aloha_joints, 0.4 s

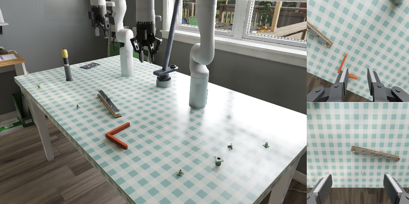R joints 17 9 -23 88 3 83 140, 359 -113 1117, 0 0 -100, 0 100 0, 85. L joints 18 2 10 103 -1 75 142, 372 283 1077, -1 0 -100, -51 86 0, 34. Camera 980 1032 1339, -59 -68 -44, -76 65 -1
[0.307, 0.030, 0.168, 1.802, -0.009, 1.316, 2.474, 0.40, 0.289, 0.157, -0.400, 1.541, 0.061, 1.454, 2.450, 1.00]

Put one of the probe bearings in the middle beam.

[0.161, 0.113, 0.298, 1.816, -0.035, 1.222, 2.363, 0.39, 0.290, 0.158, -0.400, 1.540, 0.062, 1.456, 2.449, 1.00]
